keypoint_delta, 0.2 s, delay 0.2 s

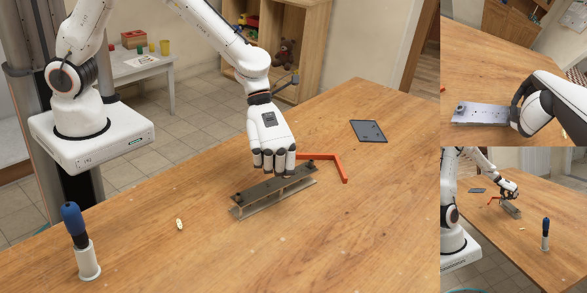R 170 632 840, 12 99 4, 23 1 -97, 0, tips 25 56 154, 27 77 156, 9 62 97, -14 58 86, -30 57 78. Base. Camera 717, 1 55 84, 100 -1 0

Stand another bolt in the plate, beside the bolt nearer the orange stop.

R508504509492500506502500511t500501499i500499499m500500501r500500500l500500500 B500500500
